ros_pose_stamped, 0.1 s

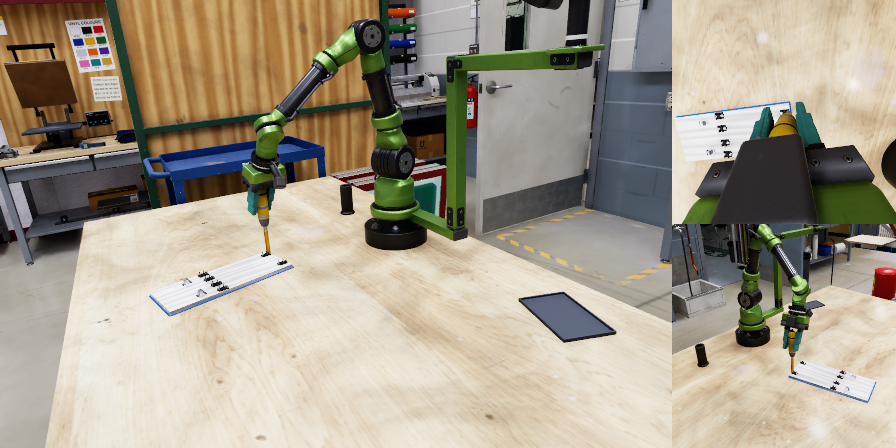R 341 -102 138, 12 -40 -91, -96 -28 0, 33. Camera 621 1013 473, -38 -86 -33, -90 43 -8
pose: {position: {x: 0.3410, y: -0.1020, z: 0.1383}, orientation: {x: 0.783, y: -0.586, z: 0.169, w: 0.127}}
gripper: {position: 0.0334}

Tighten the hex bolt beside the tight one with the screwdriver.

pose: {position: {x: 0.3410, y: -0.1020, z: 0.1347}, orientation: {x: 0.782, y: -0.586, z: 0.169, w: 0.127}}
gripper: {position: 0.0000}
